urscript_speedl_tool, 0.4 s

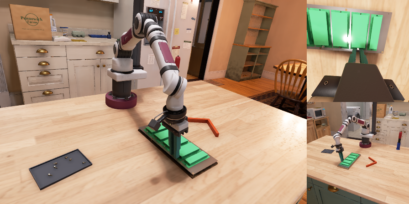R 108 396 516, 14 99 9, 58 -1 -81, 11. Camera 431, 4 39 92, 100 -9 0

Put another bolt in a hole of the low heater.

speedl(in_tool([-0.111, -0.047, -0.045, -0.01, 0.23, 1.44]), a=5)
rq_move(185)
